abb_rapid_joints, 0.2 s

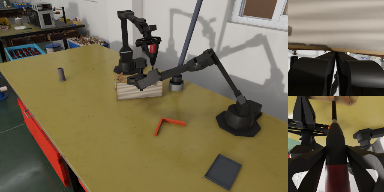R joints 71 -7 101 1 38 -1, 210 -19 273, 23 71 -67, -95 31 0, 35. L joints 49 38 77 78 72 -111, 272 -65 135, -57 -76 -31, 80 -60 -1, 0. Camera 1002 781 664, -58 -64 -50, -74 67 1
T_ROB_R: MoveAbsJ [71.4,-6.6,101.1,0.6,37.5,-0.5], vmax, fine, tool0;
T_ROB_R: g_MoveTo 35.4;
T_ROB_L: MoveAbsJ [49.2,38.3,77.1,77.9,71.8,-110.6], vmax, fine, tool0;
T_ROB_L: g_MoveTo 0.0;

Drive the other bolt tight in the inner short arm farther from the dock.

T_ROB_R: MoveAbsJ [71.4,-6.6,101.5,0.6,37.0,-0.5], vmax, fine, tool0;
T_ROB_R: g_MoveTo 25.4;
